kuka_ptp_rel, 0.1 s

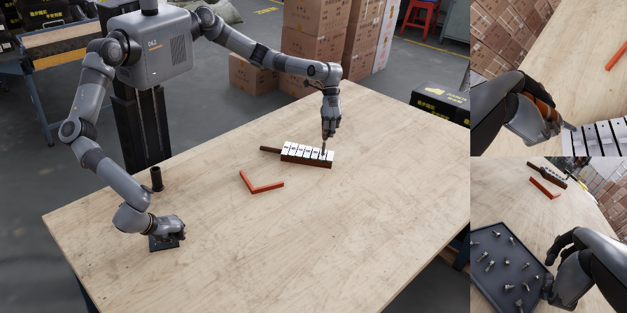R joints 16 49 -14 72 95 -74 -80, 518 -375 23, 0 11 -99, 32 94 10, 3, tips 18 33 108, 25 60 109, 6 43 75, -13 40 67. L joints 34 45 -19 81 68 -71 -29, 658 298 170, -2 2 -100, -70 71 3, 21, tips 17 -28 123, 25 -66 124, 6 -66 124, -14 -43 56. Torso joints 704. Base. Camera 1245 -891 991, -53 60 -59, 75 66 -1

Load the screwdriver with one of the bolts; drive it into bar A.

R: PTP_REL {A1 -0.02, A2 0.01, A3 0.00, A4 0.06, A5 -0.02, A6 0.02, A7 0.04}
R: GRIP(2.4)
L: PTP_REL {A1 -0.04, A2 -0.06, A3 -0.04, A4 -0.10, A5 -0.02, A6 0.10, A7 -0.08}
L: GRIP(6.6)
